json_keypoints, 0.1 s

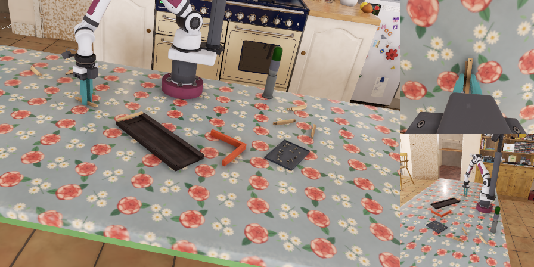R 249 -306 12, 0 0 -100, 93 -37 0, 14. Camera 1395 191 644, -86 -6 -51, -13 98 12
{"arm": {"points": [249.2, -305.7, 132.3, 233.2, -299.8, 12.3, 264.9, -312.3, 12.3]}}

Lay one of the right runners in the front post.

{"arm": {"points": [249.1, -305.5, 135.8, 235.3, -300.6, 15.8, 262.8, -311.5, 15.8]}}
